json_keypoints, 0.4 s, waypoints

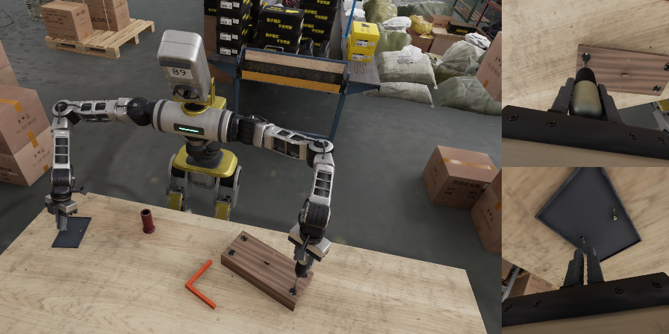R 415 -422 39, 33 -8 -94, 25 97 1, 7. L 473 484 232, 0 0 -100, -49 -87 0, 36. Base. Camera 1074 384 1077, -75 -11 -65, -20 98 7
{"right": {"points": [375.5, -412.6, 152.2, 411.7, -435.3, 39.3, 418.6, -409.1, 39.5]}, "left": {"points": [473.3, 483.5, 351.8, 459.6, 459.4, 231.8, 487.0, 507.9, 231.9]}, "base": [0.0, 0.0, 0.000]}

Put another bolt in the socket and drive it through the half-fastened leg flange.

{"right": {"points": [375.9, -413.6, 152.3, 411.6, -435.8, 39.0, 419.0, -408.2, 39.5]}, "left": {"points": [473.3, 484.1, 344.5, 462.1, 463.7, 224.6, 484.6, 503.4, 224.5]}}
